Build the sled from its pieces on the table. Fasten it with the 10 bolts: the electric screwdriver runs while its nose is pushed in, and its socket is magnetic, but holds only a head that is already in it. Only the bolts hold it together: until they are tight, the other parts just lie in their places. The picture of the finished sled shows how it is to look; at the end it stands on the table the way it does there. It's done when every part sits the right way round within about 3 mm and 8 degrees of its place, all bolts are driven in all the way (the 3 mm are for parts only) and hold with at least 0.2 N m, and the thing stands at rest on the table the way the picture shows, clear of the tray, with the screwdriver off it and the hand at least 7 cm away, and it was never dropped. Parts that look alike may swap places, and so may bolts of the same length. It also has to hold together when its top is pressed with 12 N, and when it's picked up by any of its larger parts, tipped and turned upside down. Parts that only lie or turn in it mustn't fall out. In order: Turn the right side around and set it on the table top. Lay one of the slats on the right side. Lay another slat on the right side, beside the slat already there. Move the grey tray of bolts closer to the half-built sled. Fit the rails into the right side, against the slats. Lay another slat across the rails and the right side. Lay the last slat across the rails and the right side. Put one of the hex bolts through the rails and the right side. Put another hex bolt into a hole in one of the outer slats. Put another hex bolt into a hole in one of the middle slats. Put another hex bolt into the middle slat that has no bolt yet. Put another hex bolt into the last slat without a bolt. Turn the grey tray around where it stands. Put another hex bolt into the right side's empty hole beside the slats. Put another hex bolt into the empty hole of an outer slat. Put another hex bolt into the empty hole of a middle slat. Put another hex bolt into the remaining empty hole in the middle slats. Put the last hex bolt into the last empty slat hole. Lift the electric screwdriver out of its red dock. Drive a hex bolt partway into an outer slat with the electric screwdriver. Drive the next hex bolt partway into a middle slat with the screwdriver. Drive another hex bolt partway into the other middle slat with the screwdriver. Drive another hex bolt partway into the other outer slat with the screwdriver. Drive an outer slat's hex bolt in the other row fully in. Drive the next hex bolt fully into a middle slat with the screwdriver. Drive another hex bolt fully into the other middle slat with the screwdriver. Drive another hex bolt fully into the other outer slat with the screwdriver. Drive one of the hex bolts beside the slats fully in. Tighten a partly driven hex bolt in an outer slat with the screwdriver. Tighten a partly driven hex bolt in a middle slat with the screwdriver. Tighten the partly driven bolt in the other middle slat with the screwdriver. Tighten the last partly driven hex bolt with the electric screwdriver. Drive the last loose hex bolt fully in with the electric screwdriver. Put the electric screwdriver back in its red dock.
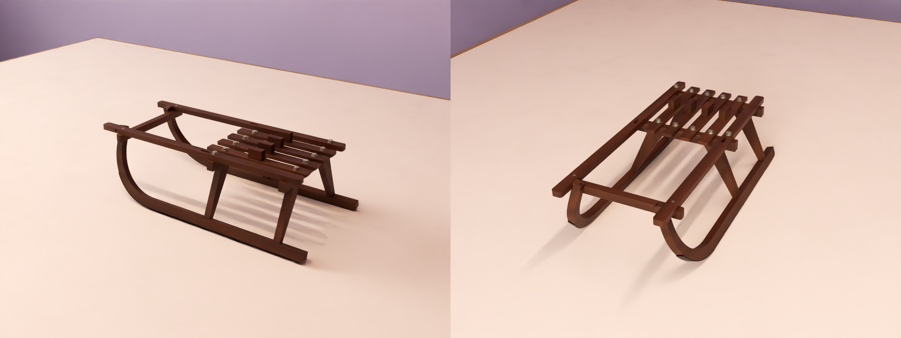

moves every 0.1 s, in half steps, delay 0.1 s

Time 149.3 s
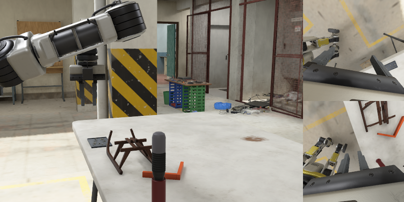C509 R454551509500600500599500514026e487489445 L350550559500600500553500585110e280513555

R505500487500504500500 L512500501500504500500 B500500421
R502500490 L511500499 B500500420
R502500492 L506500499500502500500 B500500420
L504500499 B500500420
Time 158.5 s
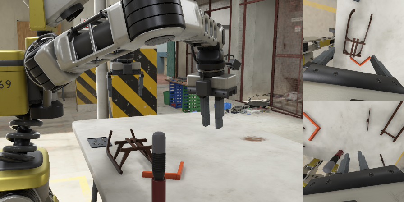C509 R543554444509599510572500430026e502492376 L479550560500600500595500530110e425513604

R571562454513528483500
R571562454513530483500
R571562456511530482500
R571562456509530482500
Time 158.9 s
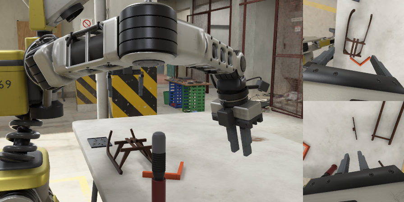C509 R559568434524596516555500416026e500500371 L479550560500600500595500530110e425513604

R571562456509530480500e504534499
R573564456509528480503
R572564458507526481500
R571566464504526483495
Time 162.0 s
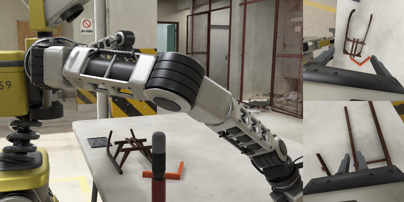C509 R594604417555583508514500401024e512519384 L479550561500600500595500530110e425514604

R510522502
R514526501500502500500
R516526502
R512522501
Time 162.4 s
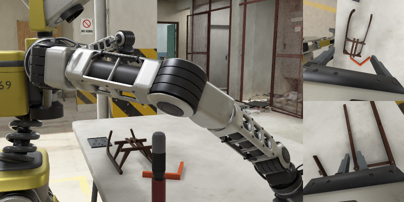C509 R597609417555583507514500401024e513521387 L479550560500600500595500530110e425514604

R510516500
R510512500
R507512504
hold
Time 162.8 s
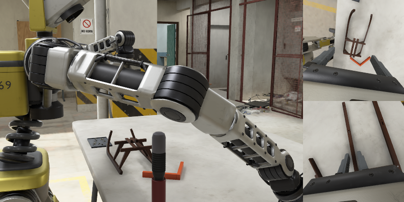C509 R599613418555583507514500401024e515525391 L479550561500600500595500530110e425514604

hold
hold
R500500498500500500476
hold
R500500500
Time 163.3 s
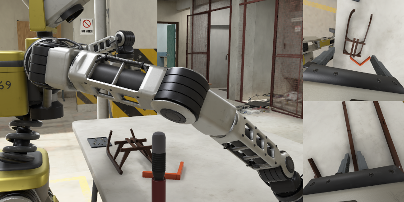C509 R599613418555583507514500401013e515525391 L479550561500600500595500530110e425514604

hold
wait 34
R500498500
R500482500
R500462502
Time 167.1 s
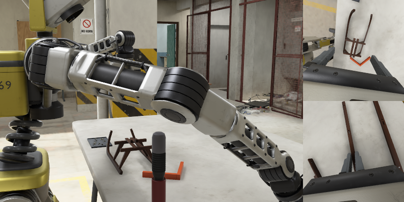C509 R599612418555583507514500401011e515525391 L480551561500600500595500530110e425514604

R492442506498502500500
R480428514496504501500
R461424525493506504500
R445430540491506504500
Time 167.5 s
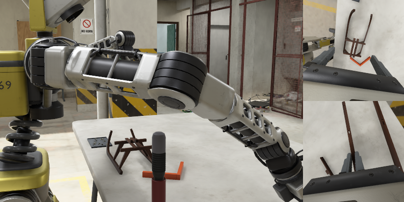C509 R595597421554584503511497401011e512515385 L479550560500600500595500530110e425514604

R435438548491506504500e491458487
R428444550492508506500
R423450551490508508500
R421454553490508506500
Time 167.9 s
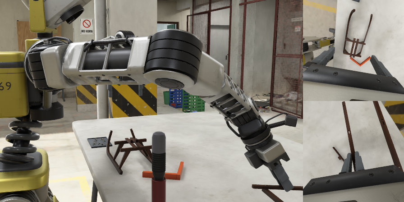C509 R581585431552585496506492401011e511509382 L479551560500600500595500530110e425514604

R421454553490508506500
R423454553488510507500
R423454555487510509500e520466542
R421456555489510510500
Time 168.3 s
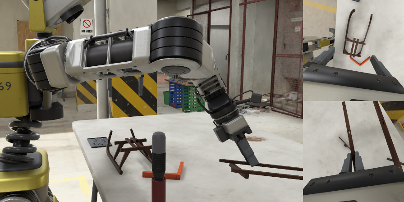C509 R562573443547587484499483402011e513501388 L480550560500600500595500530110e425514604

R420456556490510508500
R420456556488510507500
R420454556487510509500e518462568
R420454556489510510500
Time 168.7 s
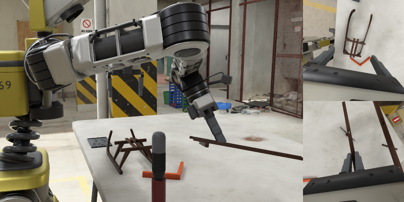C509 R545563455541587474493475404011e517494401 L480551561500600500595500530110e425514604

R421456555489510510500
R421456555489510510500
R419454554489510510500e501464581
R418454556489508510500e487446585
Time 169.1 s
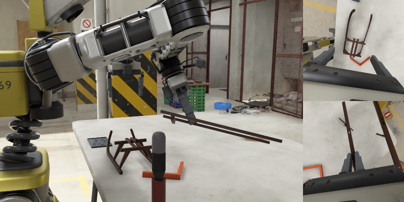C509 R530554466534587466488468406011e519489413 L480550560500600500595500530110e425514604

R420454556491508510500e474434588
R420454556491510510500e464436586
R418456556492508508500e455440584
R418458556492508508500
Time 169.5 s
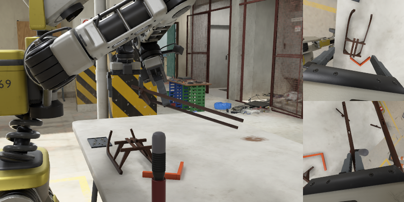C509 R512544478526586457484460410011e514476432 L479551561500600500595500530110e425513604

R421464555494508507500e453464573
R423476551494506507500e448466569
R436496544495506505500
R453516534497504505500
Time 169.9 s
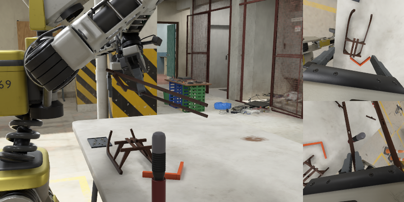C509 R493537491520585451481454413011e501467452 L479550561500600500595500530110e425513604

R473524518
R490522508500502502500
R498514501
L500498500
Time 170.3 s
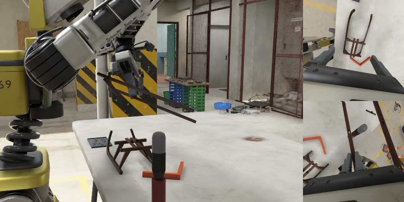C509 R490541493517585450481453414011e500469456 L479550560500600500595500530110e425513604

L500482500
L500462498500502500500
L502444499498516500500
L504434499494528499500
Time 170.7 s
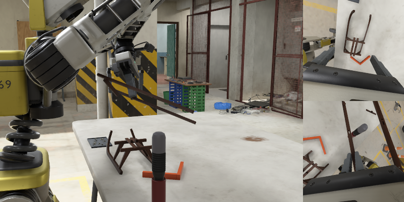C509 R490542493517585450481453414011e501470456 L480545560500600500596500528110e426512604

L503430495493534496500e509470496
L505432489493536496493e509458496
L508432483493536496500e514454493
L514436479493536496489e519454488
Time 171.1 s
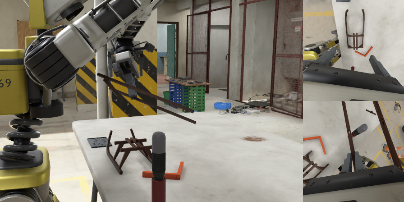C509 R490541493517585450481453414011e501469456 L481529559502600494600498502103e428506603

L520444468493536496500e527454484
L527450457493536496490
L532466446493536496500
L535484441493536496489e551480478
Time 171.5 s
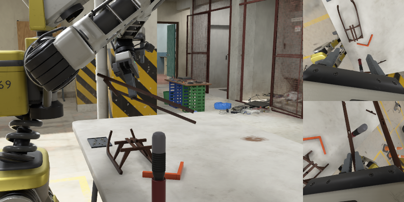C509 R490541493517585450481453414011e501469456 L487517549502599487596494471082e438495599

L538494439493536494500
L536498439491536494490
R500500500 L536500439491534494500
L538500439491534494490
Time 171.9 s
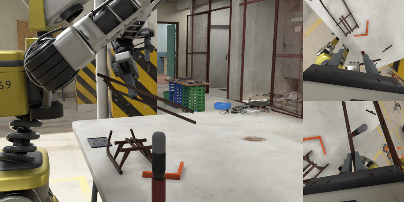C509 R490542493517585450481453414011e501470456 L494516537501598482585489449061e446493595

L538500437491536494500
L538500439492536492489
L538498439492534492500
L536498439491534494490
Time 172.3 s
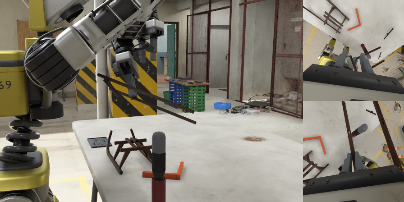C509 R490542493517585450481453414011e501470456 L502516524501597475568482429040e458493588

L536500437490534491500
L538502437490534491494
L538502439492534492500
L536506439490534491500
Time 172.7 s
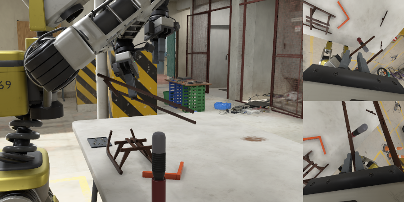C509 R490542493517585450481453414011e501470456 L511516508498595468542472414024e471494576

L534516438490534491500
L531524440490534489500
L524540446490534489500
L517552455490534491500
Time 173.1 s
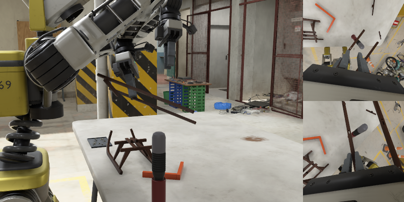C509 R490542493517585450481453414011e501470456 L518520496496593463519464409024e477497569

L509562463488534491500
L505566470488532489500
L501564478490530489500
L500558484490528491500
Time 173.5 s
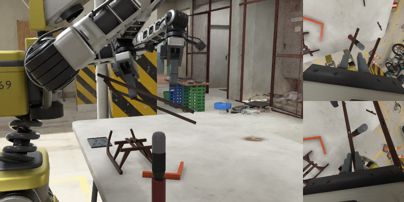C509 R490542493517585450481453414011e501470456 L520534489492590457493456410024e481507565

L499544489493518494500
L498528491
L499512496500502500500
hold
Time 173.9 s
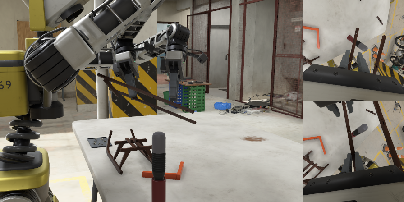C509 R490542493517585450481453414011e501470456 L519542486490588454482453414024e481514565

L500500500
hold
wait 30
L501508496
L500520490
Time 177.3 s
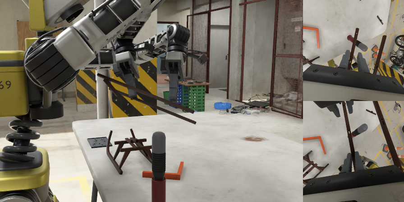C509 R490542493517585450481453414011e501470456 L519543486490588454481453414024e481514565

L499528485
L498530485
L497528487
L499524489
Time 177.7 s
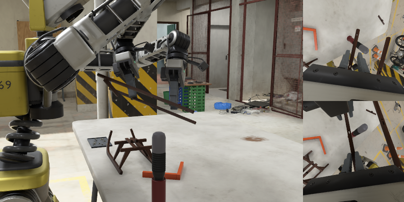C509 R490542493517585450481453414011e501470456 L519549483490588454481453414024e482517564

L498518491
L498516491
L499510496
L500504498
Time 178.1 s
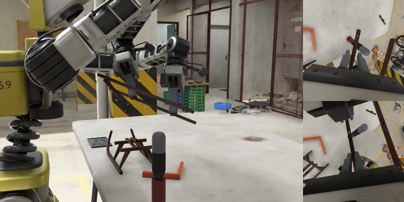C509 R490542493517585450481453414011e501470456 L519553481490588454481453414024e482519563

L500500500500500500476
L500500500
hold
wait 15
R500500500500500500515
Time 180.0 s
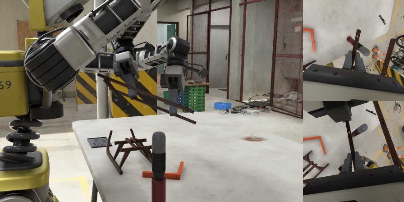C509 R490542493517585450481453414011e501470456 L519553481490588454481453414011e482519562

R500500500500500500513
hold
hold
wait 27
R500494502
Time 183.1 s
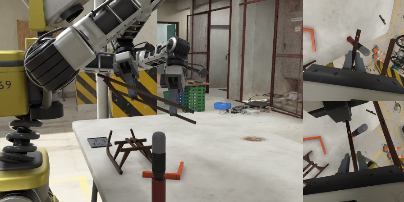C509 R490542493517585450481453414024e501470456 L519553481490588454481453414011e482519562

R495482511
R493466519
R493448521500496500500
R499440504502490500500e482466483
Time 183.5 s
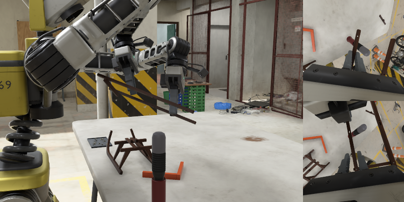C509 R489536496517585450481453414024e499469457 L519553481490588454481453414011e482519562

R514444466507480504500e486450441 L500500500
R529458433509474504500
R535480416509470504500
R538498415511468507500
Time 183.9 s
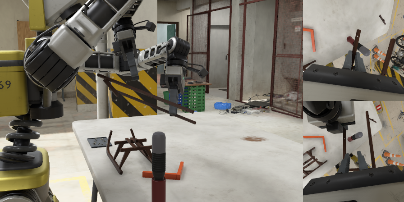C509 R493525487523588458497458409024e497460445 L519553481490588454481453414011e482519563

R537510416511466507500
R536514420509466506500
R535512424508466508500
R533512426508466510500e506540382
